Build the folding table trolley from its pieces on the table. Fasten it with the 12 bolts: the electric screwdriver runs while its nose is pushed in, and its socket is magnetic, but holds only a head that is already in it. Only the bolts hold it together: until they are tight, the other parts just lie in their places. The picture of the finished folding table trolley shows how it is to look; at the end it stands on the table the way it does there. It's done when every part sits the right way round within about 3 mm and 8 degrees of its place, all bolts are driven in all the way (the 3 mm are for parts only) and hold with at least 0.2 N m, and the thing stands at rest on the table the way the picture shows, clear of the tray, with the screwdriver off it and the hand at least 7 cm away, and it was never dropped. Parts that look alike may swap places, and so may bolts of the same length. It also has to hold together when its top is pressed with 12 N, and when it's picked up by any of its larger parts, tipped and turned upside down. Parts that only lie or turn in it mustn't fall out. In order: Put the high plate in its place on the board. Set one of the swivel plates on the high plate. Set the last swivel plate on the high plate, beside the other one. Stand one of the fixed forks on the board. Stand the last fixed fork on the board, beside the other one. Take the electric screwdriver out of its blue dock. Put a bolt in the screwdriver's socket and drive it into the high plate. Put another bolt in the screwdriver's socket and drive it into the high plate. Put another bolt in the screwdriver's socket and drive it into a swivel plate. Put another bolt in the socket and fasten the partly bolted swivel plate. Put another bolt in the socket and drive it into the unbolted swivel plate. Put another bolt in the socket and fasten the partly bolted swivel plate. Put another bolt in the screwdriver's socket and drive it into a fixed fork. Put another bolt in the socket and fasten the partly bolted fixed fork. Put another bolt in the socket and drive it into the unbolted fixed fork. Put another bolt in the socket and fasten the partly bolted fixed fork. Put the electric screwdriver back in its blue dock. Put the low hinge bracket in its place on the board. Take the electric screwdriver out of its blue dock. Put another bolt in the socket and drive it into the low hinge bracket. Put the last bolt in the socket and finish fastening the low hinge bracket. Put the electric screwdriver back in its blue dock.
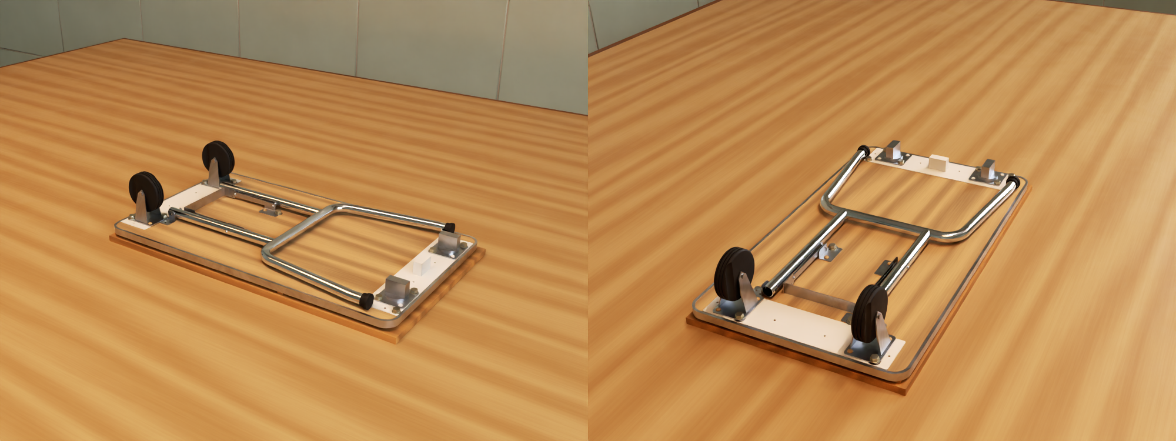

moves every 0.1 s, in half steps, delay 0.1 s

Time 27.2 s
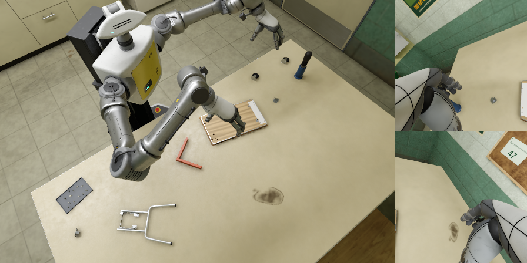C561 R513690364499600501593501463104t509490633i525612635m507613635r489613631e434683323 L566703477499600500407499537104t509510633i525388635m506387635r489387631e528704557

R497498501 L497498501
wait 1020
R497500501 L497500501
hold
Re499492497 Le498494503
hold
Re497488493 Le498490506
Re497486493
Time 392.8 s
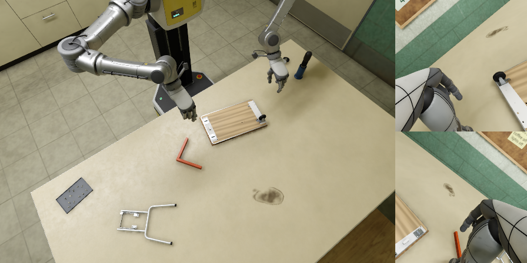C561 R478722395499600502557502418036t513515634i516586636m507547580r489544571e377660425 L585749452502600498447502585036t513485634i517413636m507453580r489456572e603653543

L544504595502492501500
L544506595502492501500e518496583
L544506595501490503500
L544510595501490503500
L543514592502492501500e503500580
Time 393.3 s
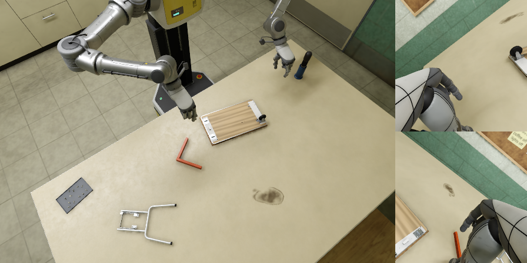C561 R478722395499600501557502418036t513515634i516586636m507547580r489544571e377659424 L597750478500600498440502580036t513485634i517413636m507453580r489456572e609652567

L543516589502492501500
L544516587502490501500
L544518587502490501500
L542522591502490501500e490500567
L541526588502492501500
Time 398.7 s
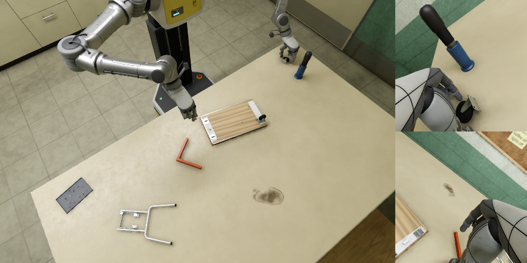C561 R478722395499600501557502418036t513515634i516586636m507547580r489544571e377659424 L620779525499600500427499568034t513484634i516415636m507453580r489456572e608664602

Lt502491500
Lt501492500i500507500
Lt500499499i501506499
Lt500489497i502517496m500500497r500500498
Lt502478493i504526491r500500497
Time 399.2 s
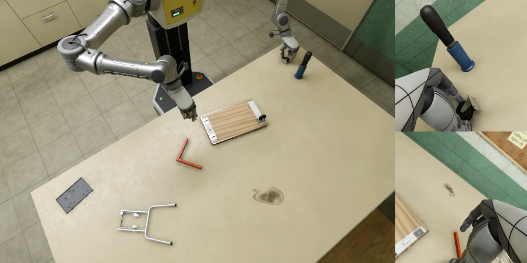C561 R478722395499600501557502418036t513515634i516586636m507547580r489544571e377659424 L620778525499600500427499568021t514475635i516423636m507453580r489456572e608664602

Lt503472491i504528490m500500496r500500497
Lt503471491i504528490m500500497r500500497
Lt503471491m500500497r500500497
Lt503471491m500500497r500500497
Lt503471491m500500497r500500497
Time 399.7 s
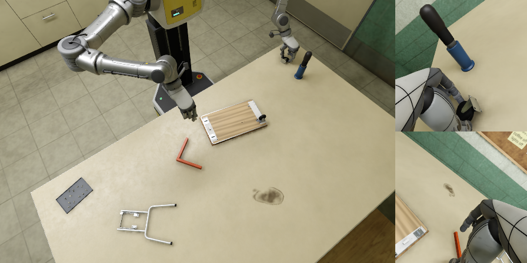C561 R478722396499600501557502418036t513515634i516586636m507547580r489544571e377659424 L620779525499600500427499568020t514475634i518426635m507453575r489456567e608664602

Lt503471491m500500497r500499497
Lt503471491m500500497r500499497
Lt503471491m500500497r500499497
Lt503471491m500500497
Lt503471491m500499498r500499498
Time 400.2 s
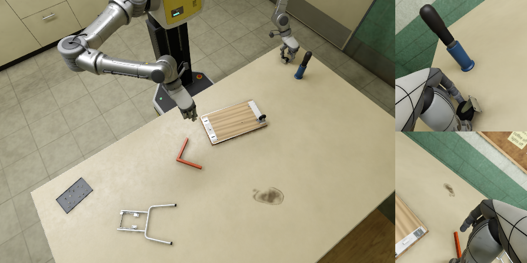C561 R478722396499600501557502418036t513515634i516586636m507547580r489544571e377659424 L620779525499600500427499568020t514475634i518426635m507453570r489455562e608664602

Lt503471491m500499498
Lt504471491r500498499
Lt504471491
Lt504471491
Lt504471491
Lt504471491
Lt504471491
Lt504471491
Lt504471491
Lt504471491
Lt504471491
Lt505471491
Lt505471491
Lt505471491
Lt505471491
Lt505471491
Lt505471491
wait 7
Li502527491
Lt506471491
Lt506471491
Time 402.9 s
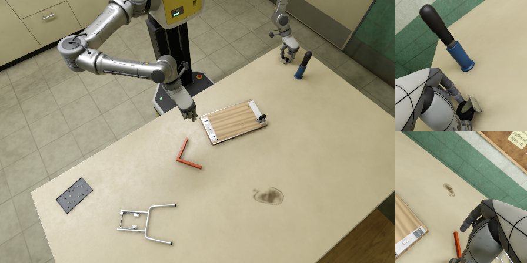C561 R478722395499600501557502418036t513515634i516586636m507547580r489544571e377659424 L620779525499600500427499568020t514475634i517426635m507452567r489453560e608664602

Lt506472491
Lt506473492i505527491
Lt506473492i505526491
hold
hold
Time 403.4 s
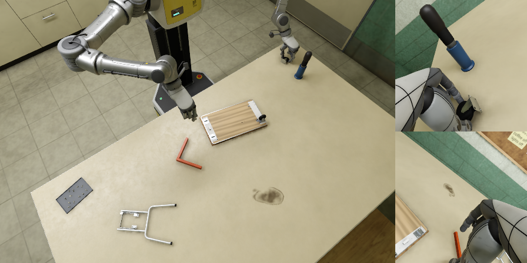C561 R478722395499600501557502418036t513515634i516586636m507547580r489544571e377659424 L620779525499600500427499568020t514475634i517426635m507452567r489453560e608664602

Lt506472492i503528491
Lt506471491
hold
Lt506472491
Lt506473492i502527491
Lt506473492
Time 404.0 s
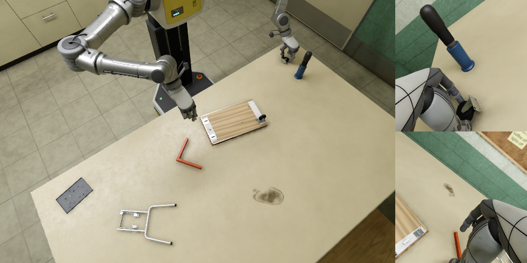C561 R478722396499600501557502418036t513515634i516586636m507547580r489544571e377659424 L620779525499600500427499568020t514475634i518426636m507452567r489453560e608664602

Lt506474492i503526491
Lt506474493i504525492
Lt506475493
Lt506475493i504524492
Ri500498500 L499496502t506476493
Rt501503500i500495500 L499478502t506476494i504524493
Rt501507500i500492500 L497454501502498501500t506476493
Rt502510500i500490500 L489436484511482502500t506475493i504525492
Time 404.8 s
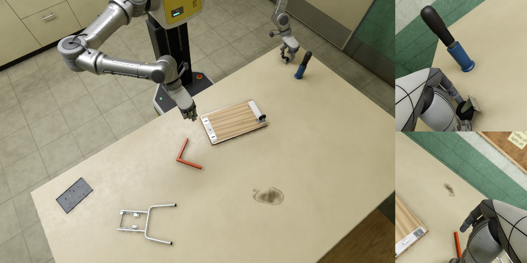C561 R478722395499600501557502418034t513515634i516584636m507547580r489544571e377659424 L620777525499600500427499568020t514475634i516426635m507452567r489453560e607662603

R501498503t502510500i500494500 L476432463521466504500t506475493
R514500511501502498500t501509500i500494500 L462440445532454509500t506475493
R530500524503506499500t499500500i500495499 L453452432539448513500t506474493
R549498538507520500500t500508498i501485497m500500498r500500498 L450462426540446516500
R563494550511534498500t501518495i503478494m500500496r500500497 L449466424539446518500
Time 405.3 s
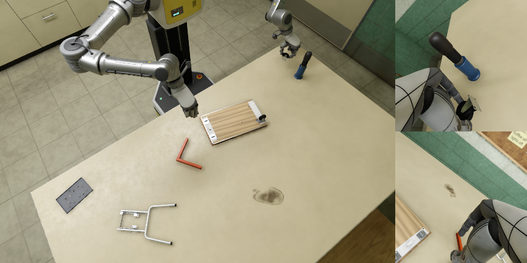C561 R482722398500600502555502417016t515528634i516573636m507547580r489544571e380660423 L612762514488598517410482539020t514475634i516426635m507452567r489453560e609653586

R571488560514544497500t501520494i503480493r500500497 L449468424534448522500t505475493
R572486565515550495500t499495502i499511503m499500502r500499502 L446470421530448524500
R572486565517556492500m500500502 L444474421526448526500
R571488564518558490500i498515504m500500502 L441478422522450528500t505476493
R566490564516560489500t499496501m500500501 L440480423519452529500t505476493
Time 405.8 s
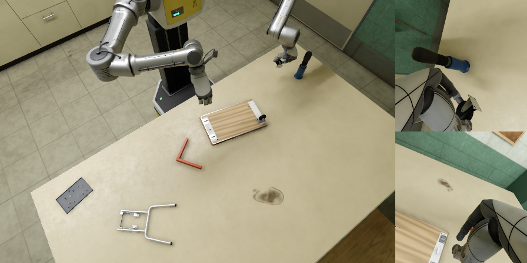C561 R501720413509599515517513402008t516533633i517567635m507547579r489543571e406665416 L597754495456584530410458484019t515474634i516426635m507452567r489453560e606650551

R564492563516562486500 L440480426515454529500e468526416
R563494561515562484500e598502506 L442480427511456531500
R562494559514562483500e593474510 L445478427508456531500e474534441
R562492556510564480500e588470514 L447480431505458529500
R561496553507564478500e585476519 L445484429503460528500
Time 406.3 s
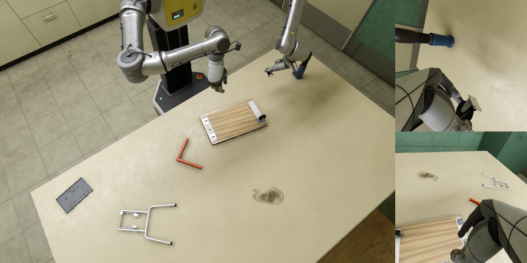C561 R519719429532593517464529411014t515529634i517571635m507547580r489543571e432666416 L581748474424564514440442445019t515474634i516426635m507452567r489453560e599657532

R556504550504562479500e583480522 L443490433502462527500
R556502546504562479500 L446484432499466523500
R556504543501560479500e580496530 L451478435497470519500
R555518537499556480500e578496533 L455484445496474517500
R551524523496546483500 L461482454497480512500
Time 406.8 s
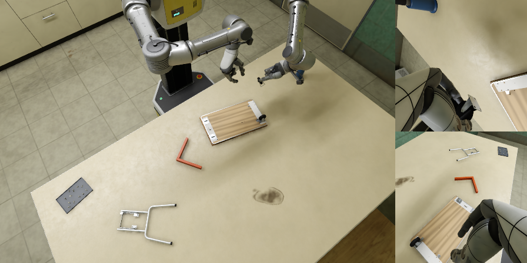C561 R536719442554584494427543446014t515529634i517571635m507547580r489543572e455661422 L566743454412545487476433430019t515474634i516426635m507452567r489453560e594663523

R545534512496532488500 L464484460498486511500
R533538500497518493500 L469490466
R526534493 L477490473
R517530492 L485492486
R513524494
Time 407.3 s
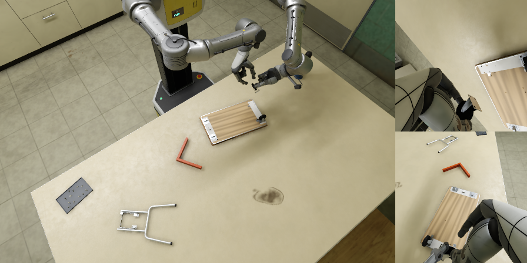C561 R548728443557579477419548466014t515529634i517571635m507547580r489543572e469666429 L558740443410538478488431429019t515474634i516426635m507452567r489453560e590666517

R508512498
hold
hold
Lt504476493
Lt504476493
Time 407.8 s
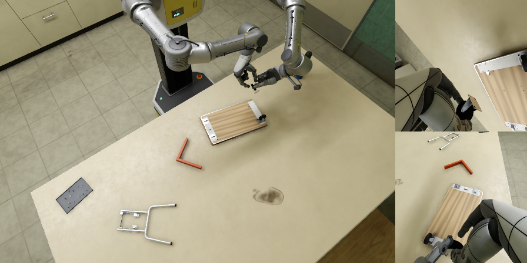C561 R551732442557579477420548465014t515529634i517571635m507547580r489543572e470668430 L557740443410538477488431429019t515474634i516426635m507452567r489453560e590665517

Lt504476493
Lt504476493
Lt504476493
Lt504476493
Lt504476493
Lt504476493
Lt504476493
Lt504476493
Lt504476493
Lt504476493
Lt504476493
Lt504476493
Lt504476493
Lt504476493
Lt504476493
Lt504476493
Lt503476493
Lt503476493
Lt503476493
Lt503476493
Lt503476493
Lt503476493
R498504499503498502500 Lt503476493
R501510498508498505500 Lt503476493
R504512498 Lt503476493
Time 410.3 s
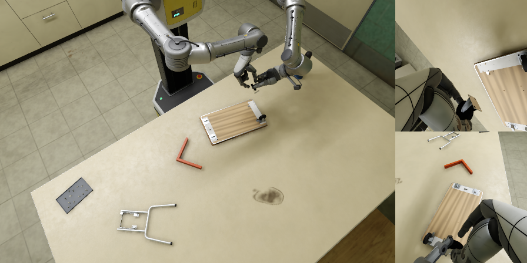C561 R551733442556580479419548465014t515529634i517571635m507547580r489543572e470668430 L557740443410538477488431429019t515474634i516426635m507452567r489453560e590666517

R504510498 Lt503476493
R503506499 Lt503476493
R503504499 Lt503476493
R500502500500500500500 Lt503476493
Lt503476493
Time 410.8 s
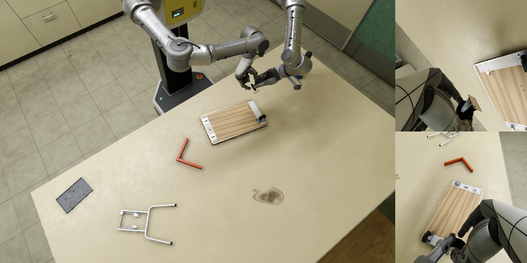C561 R552735442556581480419548466014t515529634i517571635m507547580r489543572e471670430 L557740443410538477488431429019t515474634i516426635m507452567r489453560e590666517

Lt503476493
Lt503476493
Lt503476493
Lt503476493i504525492
Lt503476493
Lt503476493
Lt502476493
Lt502476493
Lt502476493
Lt502476493
Lt502476493
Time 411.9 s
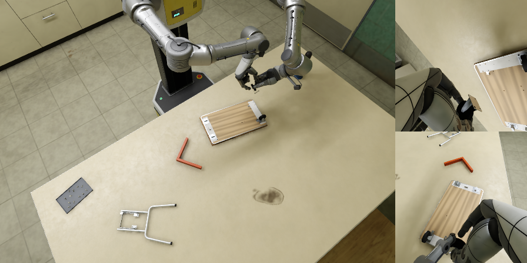C561 R552735442555581481419548466014t515529634i517571635m507547580r489543572e471670430 L557740443410538477488431429019t515474634i517426636m507452567r489453560e590666517

Lt502476493
Lt502476493
Lt502476493
Lt502476493
Lt502476493
Lt502476493
Lt502476493
Lt502476493
Lt502476493
Lt502476493
Lt502476493
Lt502476493
Lt502476493
Lt502476493
Lt502476493i503526491
Lt502476493
Lt503476493
Lt502476493i504525492
Lt502476493
Lt502476493
Rt501504500i500498500 Lt502476493
Rt501506500i500496500 Lt502476493
Lt502476493
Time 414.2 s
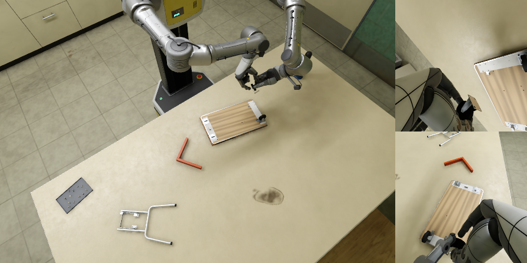C561 R552735442555581481419548466013t515530634i517571635m507547580r489543572e471670430 L557740443410538477488431429019t515474634i516426635m507452567r489453560e590666517

Rt501505500i500496500 Lt502476493
Rt501504500i500496500 Lt502476493
Rt501504500i500496500 Lt502476493
Rt500504500i500495500 Lt502476493
Rt501504500i501495500 Lt502476493
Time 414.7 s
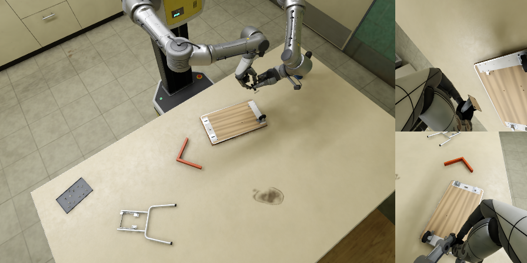C561 R552735442555581481419548466002t516538634i517565635m507547580r489543572e471670430 L557740443410538477488431429019t515474634i516426635m507452567r489453560e590666517

Rt500503500i500499500 Lt501476493
Rt501509497i502491497m500500499r500501499 Lt501476493
Rt502519492i503481492m500500497r500500497 Lt501476493
Rt503527487i505473487m500500496 Lt501476493
Rt503526488r500500497 Lt501476493
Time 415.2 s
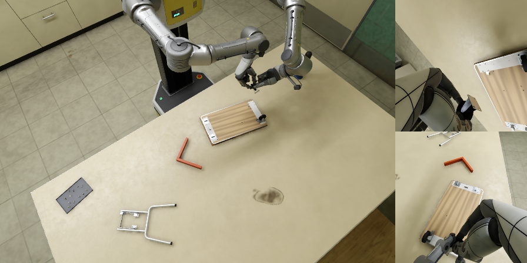C561 R552735442555581481419548466000t517541634i517562635m507547579r489544570e471670430 L557740443410538477488431429019t515474634i516426635m507452567r489453560e590666517

Rt503526488i505473487m500500497r500500497 Lt501476493
Rt502526489m500500497r500500497 Lt501476493
Rt503526489m500500497r500501497 Lt501476493
Rt502526489m500500497r500501497 Lt501476493
Rt502525489m500500497r500501497 Lt501476493
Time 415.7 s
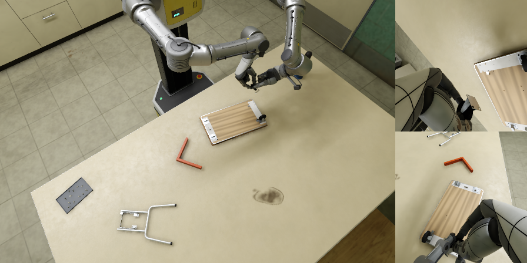C561 R552735442555581481419548466000t517542634i518562635m507547574r489544565e471670430 L557740443410538477488431429019t515474634i516426635m507452567r489453560e590665517

Rt502525489m500500497r500501497 Lt501476493
Rt502525489m500500497 Lt501476493
Rt503526489m500501497r500501498 Lt501476493
Rt503526489r500501498 Lt501476493
Rt503525489r500501499 Lt501476493
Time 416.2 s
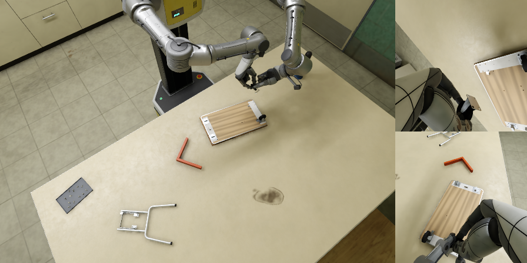C561 R552735442555581481419548466000t517542634i518562635m507548569r489545561e471670430 L557740443410538477488430429019t515474634i516426635m507452567r489453560e590665517

Rt503525489 Lt500476493
Rt503525489 Lt500476493
Rt503525489 Lt500476493
Rt503525489 Lt500476493
Rt503525489 Lt500476493
Rt503525489 Lt500476493
Rt503525489 Lt500476493
Rt503525489 Lt500476493
Rt503525489 Lt500476493
Rt503525489 Lt500476493
Rt503525489 Lt500476493
Rt503525489 Lt500476493
Rt503525489 Lt500476493
Rt503525489 Lt500476493
Rt503525489 Lt499476493
Rt503525489 Lt499476493
Rt503525489 Lt499476493
Rt503525489 Lt499476493
Rt504525489 Lt499476493
Rt504525489 Lt499476493
Rt504525489 Lt499476493
Rt504525489 Lt499476493
Rt504525489 Lt499476493i505526492
Rt504525489 Lt499476493
Rt504525489 Lt499480495i503521494
Rt504525489 Lt499492498i499508498
Rt504525489 Lt500499500i498499500
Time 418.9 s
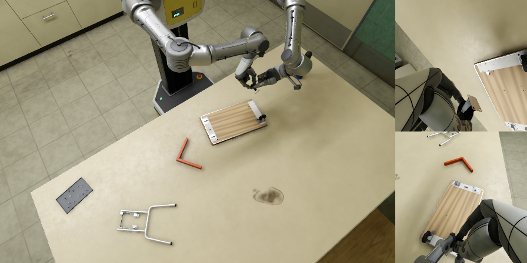C561 R552735442555581480419548466000t517542634i518562635m507548568r489546560e471670430 L557740443410538477488431429019t514475634i518427636m507452567r489453560e590665517

Rt504525489 Lt500501500
Rt504525489 Li500499500
Rt504525489
Rt504525489 Lt500502500i500498500
Rt504525489 Lt499506500i500493500m500501503r500501503
